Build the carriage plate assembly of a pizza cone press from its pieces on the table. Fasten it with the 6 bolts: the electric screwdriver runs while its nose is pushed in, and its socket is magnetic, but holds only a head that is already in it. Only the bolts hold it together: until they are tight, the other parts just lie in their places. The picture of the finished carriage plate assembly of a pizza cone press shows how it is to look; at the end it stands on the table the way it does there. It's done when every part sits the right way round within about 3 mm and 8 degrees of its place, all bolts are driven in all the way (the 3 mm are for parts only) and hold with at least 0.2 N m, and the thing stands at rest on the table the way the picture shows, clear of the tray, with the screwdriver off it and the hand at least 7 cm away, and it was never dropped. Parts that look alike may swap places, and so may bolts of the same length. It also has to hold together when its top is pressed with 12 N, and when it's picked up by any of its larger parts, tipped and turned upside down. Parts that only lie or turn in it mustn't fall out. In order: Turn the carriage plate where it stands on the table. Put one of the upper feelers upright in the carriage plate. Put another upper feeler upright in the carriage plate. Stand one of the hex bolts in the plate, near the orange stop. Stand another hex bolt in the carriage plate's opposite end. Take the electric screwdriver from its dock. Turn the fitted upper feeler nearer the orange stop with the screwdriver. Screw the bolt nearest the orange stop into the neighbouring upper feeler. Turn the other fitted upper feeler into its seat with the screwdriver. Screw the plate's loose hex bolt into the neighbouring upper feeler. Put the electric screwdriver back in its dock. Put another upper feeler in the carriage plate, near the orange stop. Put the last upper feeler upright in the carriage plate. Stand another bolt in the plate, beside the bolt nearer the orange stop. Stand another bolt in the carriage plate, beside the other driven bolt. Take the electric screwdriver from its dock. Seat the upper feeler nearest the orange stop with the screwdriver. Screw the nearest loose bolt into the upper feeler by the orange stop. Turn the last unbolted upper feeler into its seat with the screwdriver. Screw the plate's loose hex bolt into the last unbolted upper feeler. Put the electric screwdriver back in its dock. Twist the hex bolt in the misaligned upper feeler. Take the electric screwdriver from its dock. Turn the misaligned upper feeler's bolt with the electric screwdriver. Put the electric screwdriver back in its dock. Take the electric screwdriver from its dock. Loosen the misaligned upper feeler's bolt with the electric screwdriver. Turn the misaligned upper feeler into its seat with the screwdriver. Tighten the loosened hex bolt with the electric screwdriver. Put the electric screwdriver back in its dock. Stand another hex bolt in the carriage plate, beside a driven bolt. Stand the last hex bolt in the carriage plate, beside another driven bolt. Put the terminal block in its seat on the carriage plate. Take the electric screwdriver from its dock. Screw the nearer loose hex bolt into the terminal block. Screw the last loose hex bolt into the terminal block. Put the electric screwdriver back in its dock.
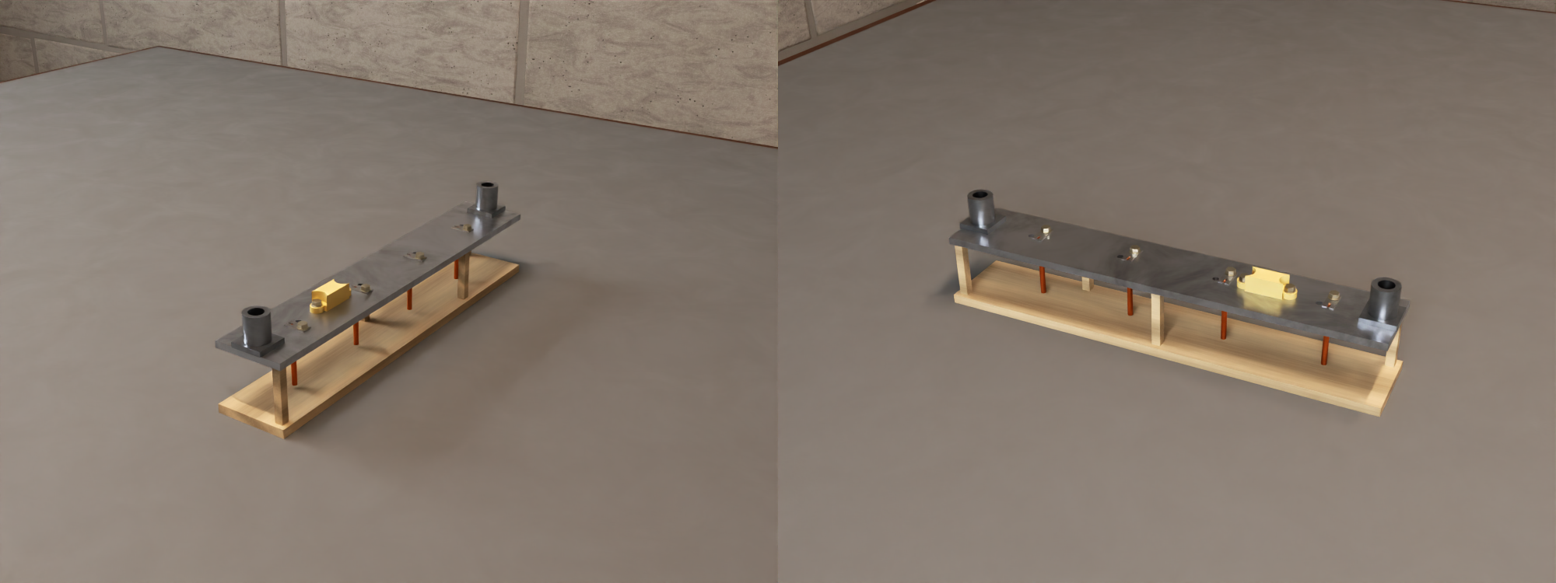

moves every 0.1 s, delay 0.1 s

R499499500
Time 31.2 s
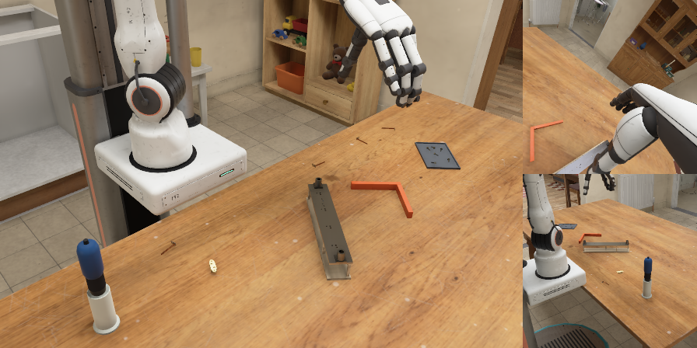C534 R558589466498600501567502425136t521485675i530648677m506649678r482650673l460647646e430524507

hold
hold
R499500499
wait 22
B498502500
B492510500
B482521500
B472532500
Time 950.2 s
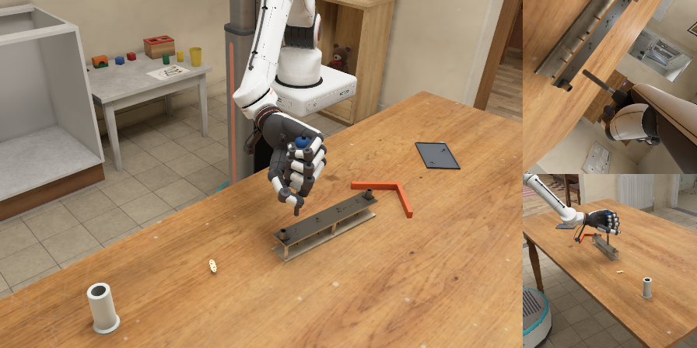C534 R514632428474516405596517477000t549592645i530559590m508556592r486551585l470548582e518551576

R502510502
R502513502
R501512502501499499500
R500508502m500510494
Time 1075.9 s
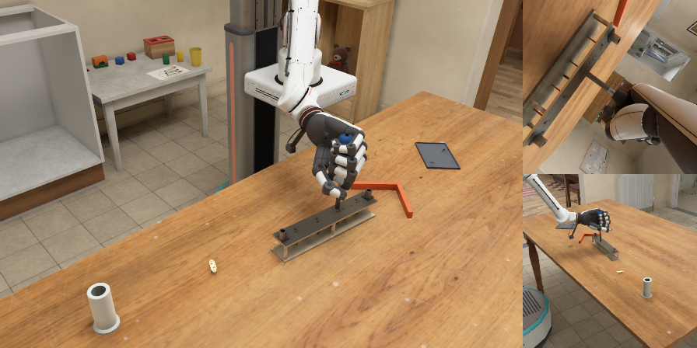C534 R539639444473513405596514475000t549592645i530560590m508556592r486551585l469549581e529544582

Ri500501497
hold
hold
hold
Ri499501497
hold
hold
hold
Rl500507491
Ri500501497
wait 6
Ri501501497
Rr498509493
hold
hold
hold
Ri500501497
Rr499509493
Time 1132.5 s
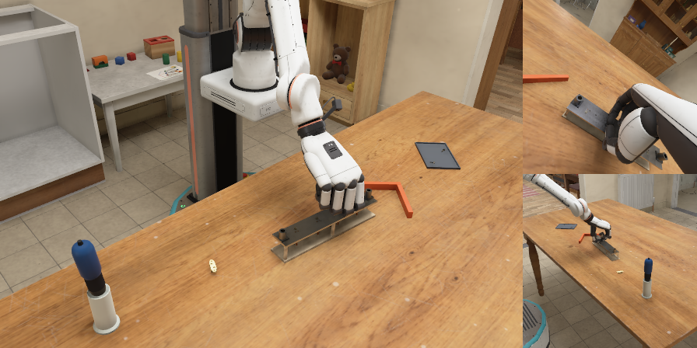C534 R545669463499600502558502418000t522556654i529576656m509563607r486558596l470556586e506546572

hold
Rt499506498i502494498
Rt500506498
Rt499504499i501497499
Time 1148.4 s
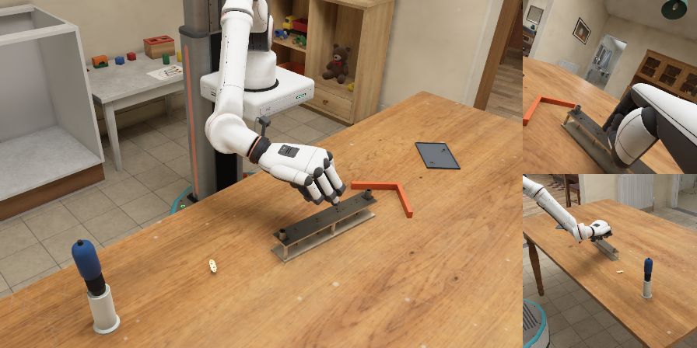C534 R542659462553585492573450453000t529563614i525567677m509562605r486557594l468555585e488560558

R498502502497492490500
R498501502498493491500
R499501502499495493500
R501500501499497496500
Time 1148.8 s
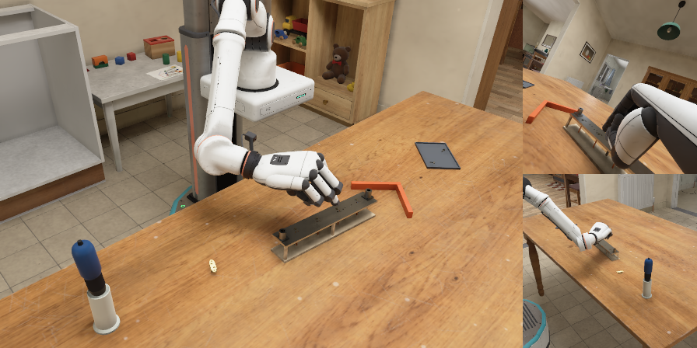C534 R542660462565576494570437466000t529563614i525567677m509562605r486557594l468555585e485571552

R501500501500499498500
hold
hold
hold
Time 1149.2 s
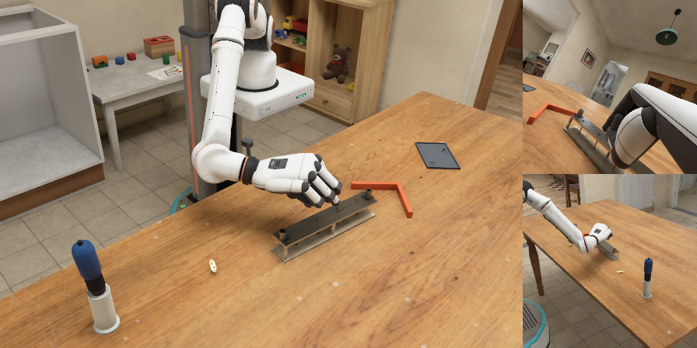C534 R543660462569572496567433469000t529563614i525567677m509562605r486557594l468555585e484574550

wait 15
R500500502
R500502502
R500503503
R500504503
R500504502499499500500
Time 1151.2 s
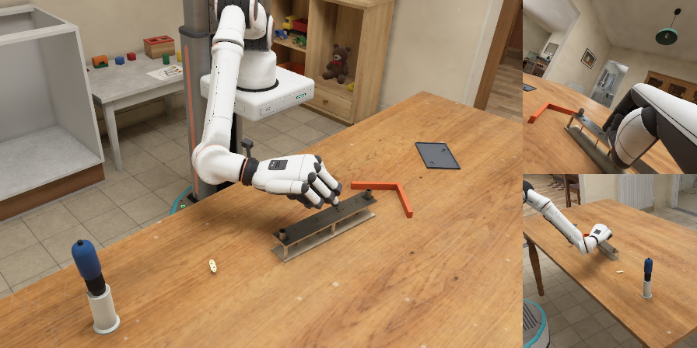C534 R543661463569572496567433469000t529563614i525567677m509562605r486557594l468555585e484574550

R500503502
R500501502500500500500
hold
R500499501
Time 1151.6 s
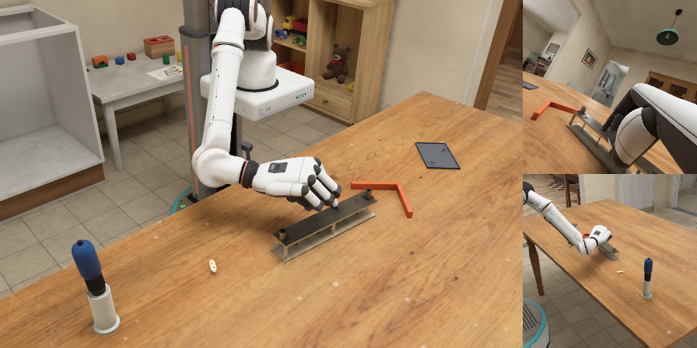C534 R543663463569572496568433469000t529563614i525567677m509562605r486557594l468555585e484575549

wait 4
R501499501
R501500501
hold
hold
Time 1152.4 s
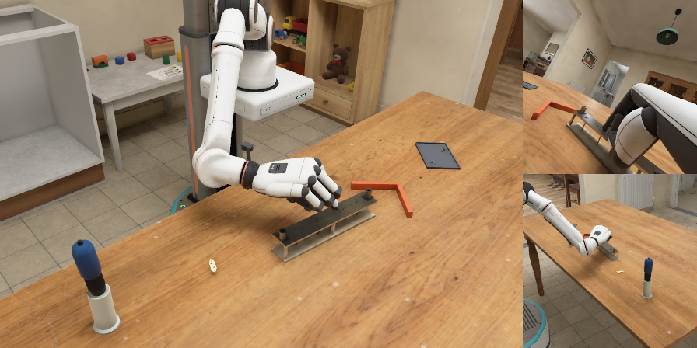C534 R543663463569572496568433469000t529563614i525567677m509562605r486557594l468555585e484576549

R500499501
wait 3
Ri499502501
hold
R500500501499500500500
Ri500499500
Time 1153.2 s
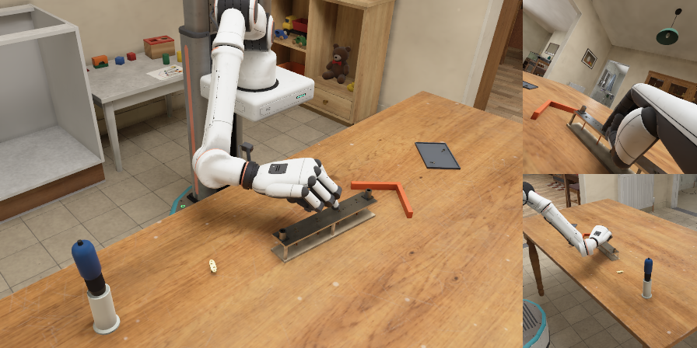C534 R543663463569572496568433469000t529563614i524568677m509562605r486557594l468555585e484576549

R500500501
hold
Ri500501500
hold
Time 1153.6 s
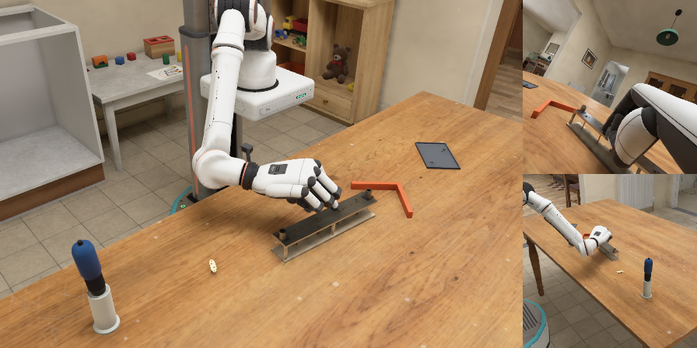C534 R543664463569572495567433470000t529563614i525567677m509562605r486557594l468555585e484576549

hold
Ri499503501
Ri499504501
hold
hold
R501499502i499504501
Ri499505502
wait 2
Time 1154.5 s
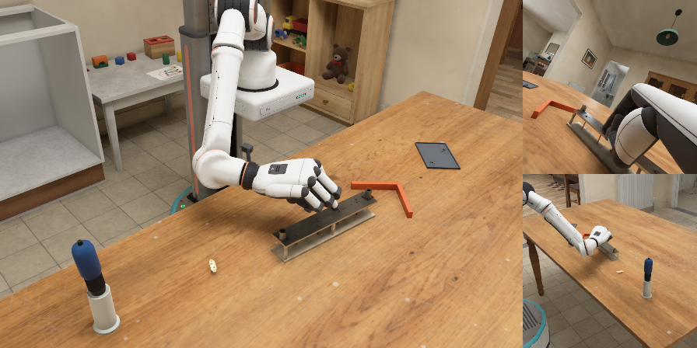C534 R543664463569572495567433470000t529563614i524567677m509562605r486557594l468555585e484576549

Ri499502501
hold
hold
Ri500499500
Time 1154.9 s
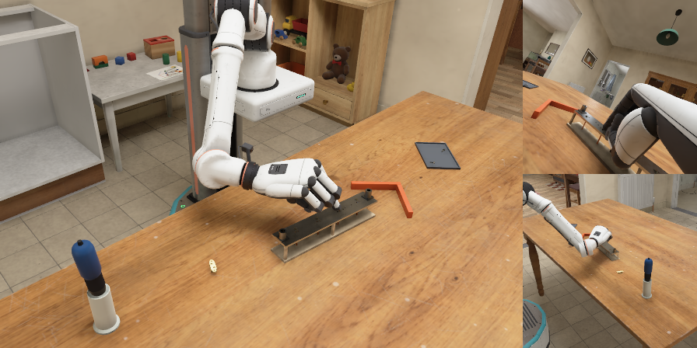C534 R543664463569572495567433470000t529563614i524570678m509562605r486557594l468555585e484576549

hold
Ri500499500
Ri500498499
Ri500497499
hold
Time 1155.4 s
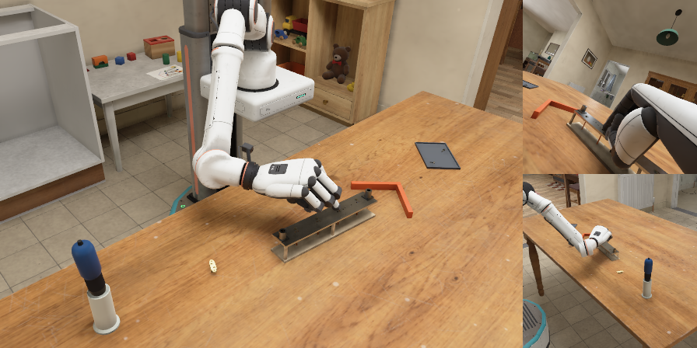C534 R543663463569572495567433470000t529563614i524568677m509562605r486557594l468555585e484576549

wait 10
R500500502
R500500503
hold
R501499502
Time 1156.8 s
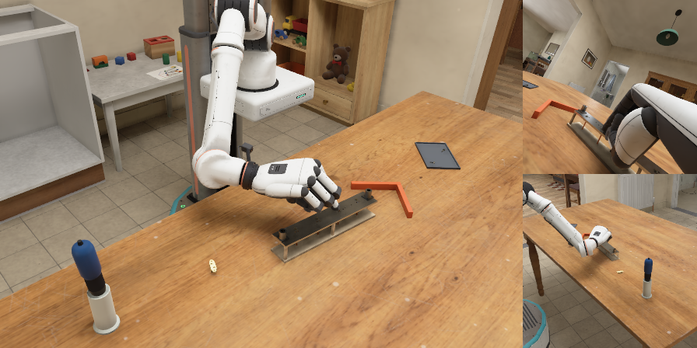C534 R543664463569572495567433470000t529563614i524568677m509562605r486557594l468555585e484576549

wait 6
R500500501
R501499500
R503499499
R504500499
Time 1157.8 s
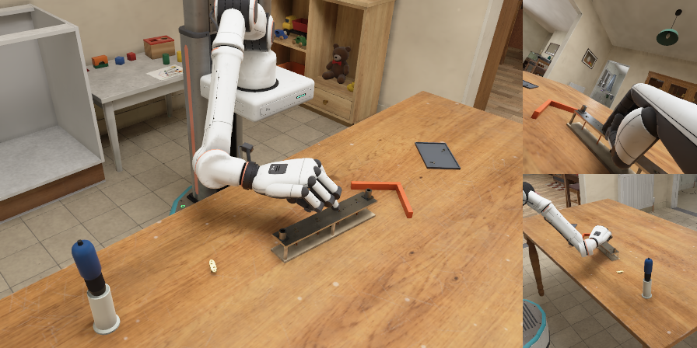C534 R543663463569572495567433470000t529563614i524568677m509562605r486557594l468555585e484576549

R504500500
R505500502i500501500
R505500503i500502500
R504500504
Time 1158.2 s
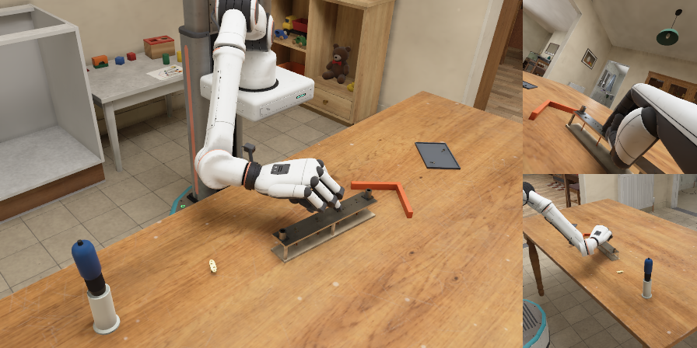C534 R544663462569572496568433470000t529563614i525566676m509562605r486557594l468555585e485576549

R503500504
R502500505
R501500505i499504501
R500500505
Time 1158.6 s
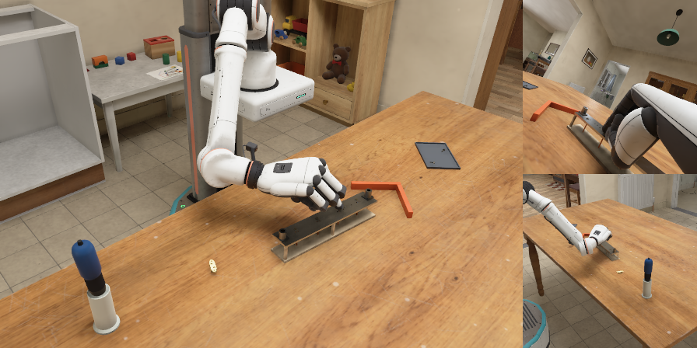C534 R545663464569572495567433470000t529563614i525565676m509562605r486557594l468555585e485575549

R499500505i499505501
R498500505i499505501
R497500504i499506502
R496500503
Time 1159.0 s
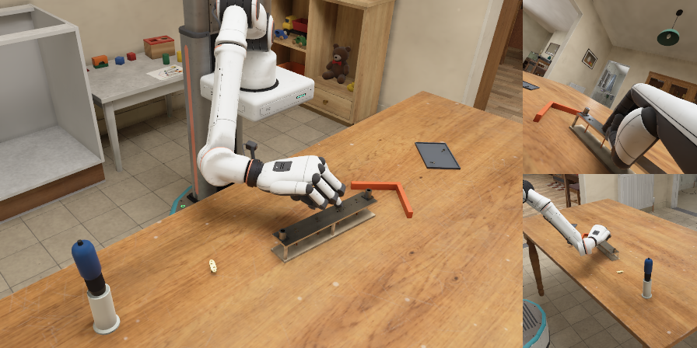C534 R545663465569572495567433470000t529563614i525566676m509562605r486557594l468555585e485574550

R496499502i499506501
R496499501i499502500
R496499500i500501500
R497500499i499504501
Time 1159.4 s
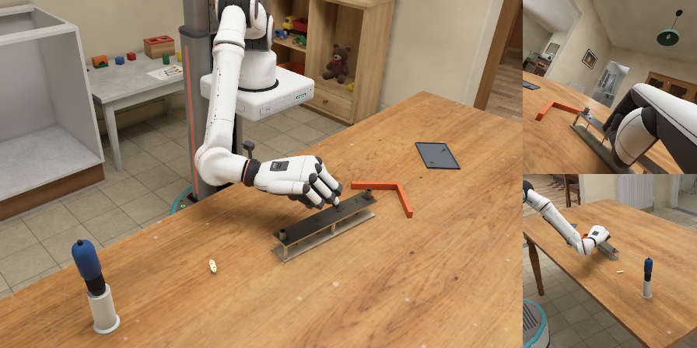C534 R544663466569572495567433470000t529563614i524569677m509562605r486557594l468555585e484574550

R498500498i499506501
R499499498i499507502
R499499497
R501500497i499507502
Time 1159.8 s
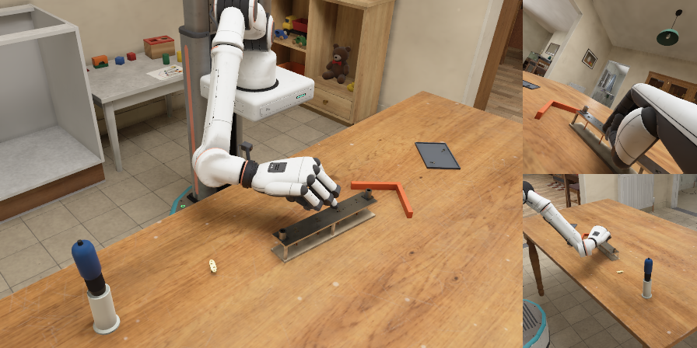C534 R542664464569572495568433470000t529563614i524568677m509562605r486557594l468555585e484575550

R502500497
Ri499502500
hold
Ri500501500
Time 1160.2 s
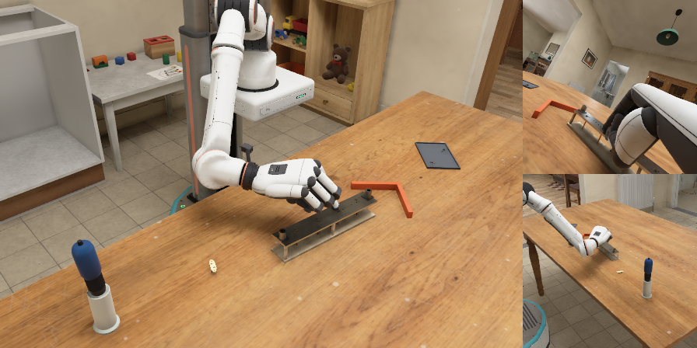C534 R543664463569572496568433470000t529563614i524568677m509562605r486557594l468555585e484576549

hold
hold
Ri499504501
Ri499505502
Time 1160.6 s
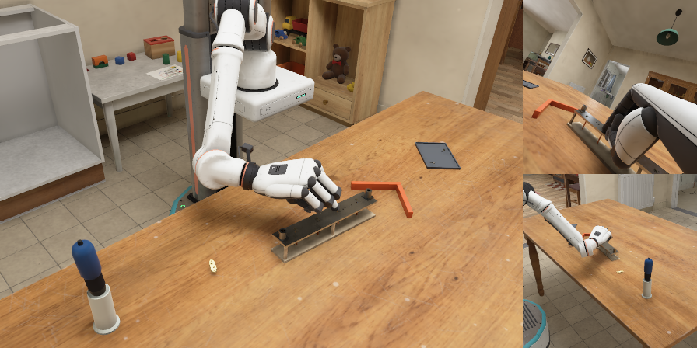C534 R543664463569572495568433470000t529563614i525567676m509562605r486557594l468555585e484576549

hold
R500500502i499504501
R501500501i500501500
R502500499i500502501
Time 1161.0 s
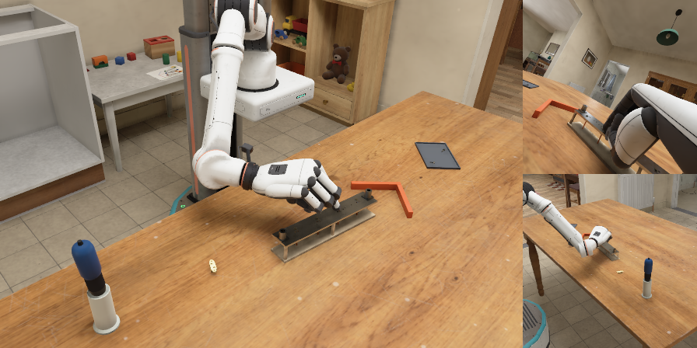C534 R543664463569572495567433470000t529563614i524571678m509562605r486557594l468555585e484576549

R504500499i499504501
R504500501
R504500502i500501500
R504499502i500497499
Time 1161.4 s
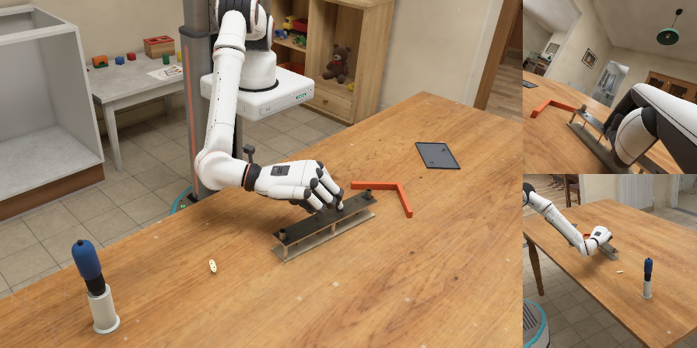C534 R544664462569572495568433470000t529563614i523575679m509562605r486557594l468555585e485577549

R503499503i501495499
R502500504i501495499
R502500504i501495499
R502500505i501494498
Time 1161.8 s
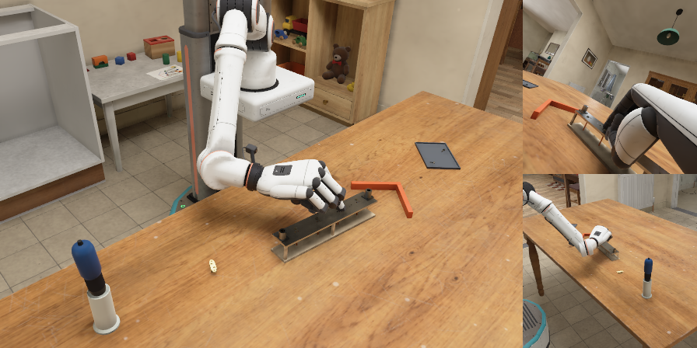C534 R545664463569572495567433470000t529563614i524572678m509562605r486557594l468555585e485576549

R500499505
R499498505
R497498504i500496499
R497499504i500495498
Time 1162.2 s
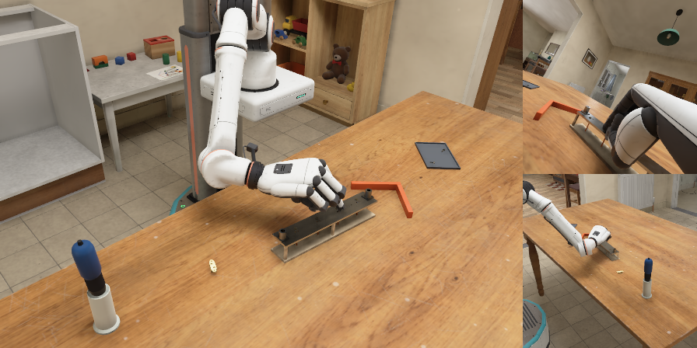C534 R546664465569572495567433470000t529563614i524569677m509562605r486557594l468555585e485575549

R496500503i501496499
R496500502
R496500501
R496500500
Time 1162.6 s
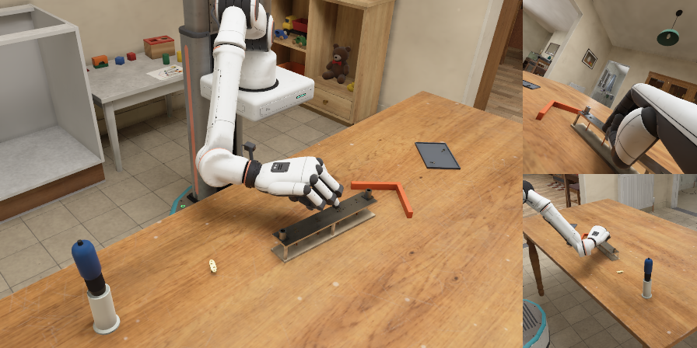C534 R544664466570572495567433470000t529563614i525566676m509562606r486557594l468555585e485574550

R496500499i499500500
R497500498
R498500497
R499501497
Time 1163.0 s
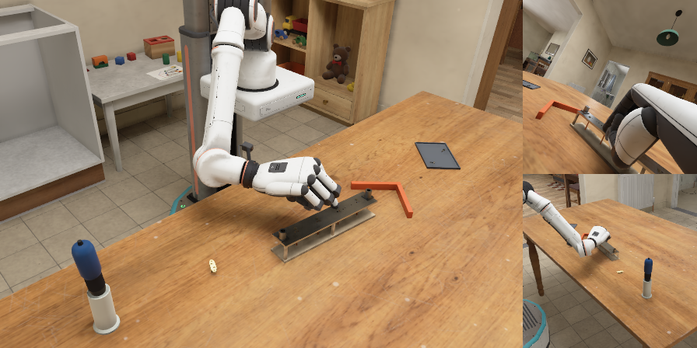C534 R543664465570572495567433470000t529563614i524568677m509562606r486557594l468555585e484575550

R500500497
R502500497
hold
hold
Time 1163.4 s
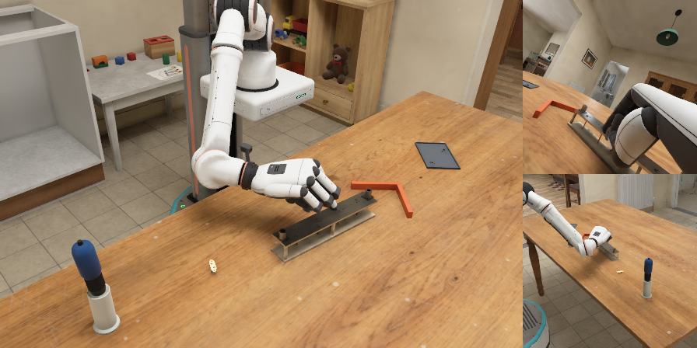C534 R542664463569572495567433470000t529563614i525566676m509562605r486557594l468555585e484576549

Ri499501500
hold
Ri499502501
hold
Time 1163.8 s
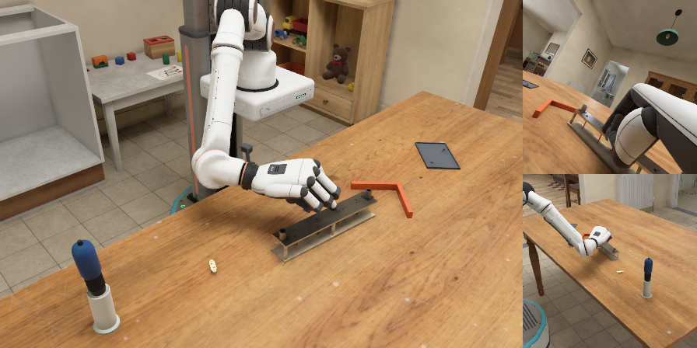C534 R542664463569572495567433470000t529563614i525565676m509562606r486557594l468555585e484576549

Ri499503501
hold
Ri499501500
R502500501i499502501
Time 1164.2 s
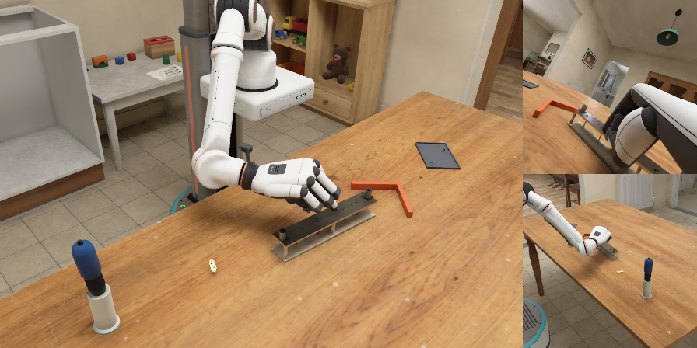C534 R542664463569572495568433470000t529563614i525567676m509562605r486557594l468555585e484576549

hold
Ri499501500
Ri499503501
Ri499504501
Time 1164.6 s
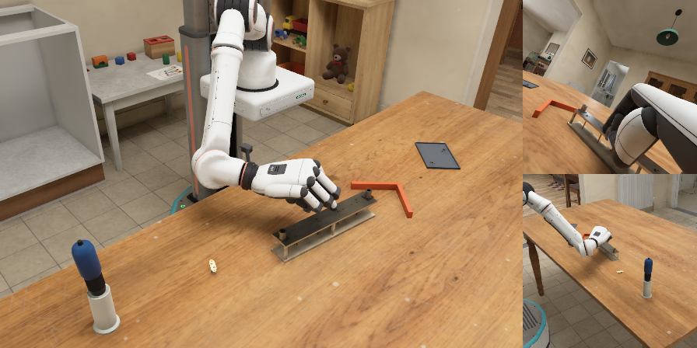C534 R542664463569572495568433470000t529563614i525566676m509562605r486557594l468555585e484576549

hold
Ri499504501
Ri499505502
Ri498506502
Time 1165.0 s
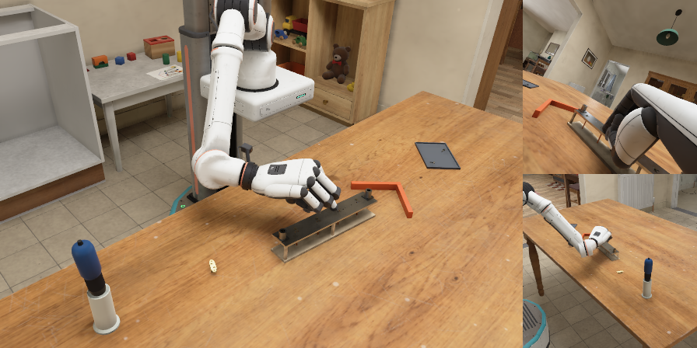C534 R542664463569572495568433470000t529563614i525566676m509562605r486557594l468555585e484576549

hold
Ri499504501
hold
hold
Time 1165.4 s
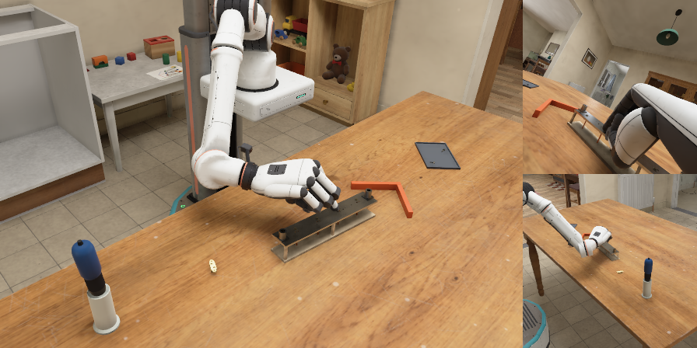C534 R542664463569572495568433470000t529563614i524568677m509562605r486557594l468555585e484576549

hold
hold
hold
hold
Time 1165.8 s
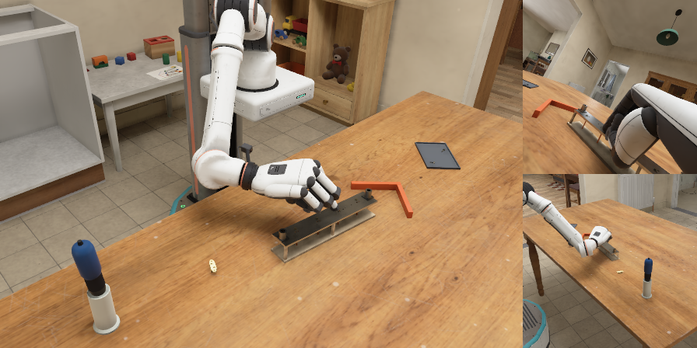C534 R542664463569572495568433470000t529563614i524567677m509562605r486557594l468555585e484576549

hold
Ri499505502
hold
Ri499505501
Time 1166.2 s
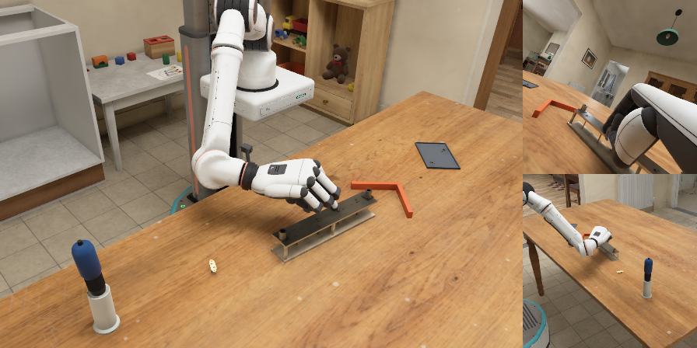C534 R542664463569572495568433470000t529563614i524568677m509562606r486557594l468555585e484576549

hold
Ri498507502
Ri498509503
R502498502i499501501
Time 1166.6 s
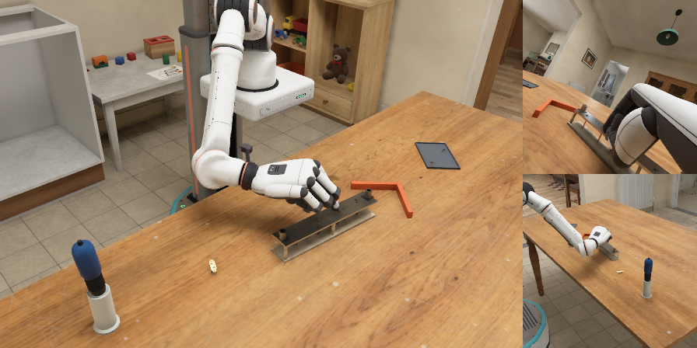C534 R542664463569572495568433470000t529563614i524573678m509562606r486557594l468555585e484576549

R501497502i500495499
R499495501i501492498
R498494500i501494498
R497492498i501496499
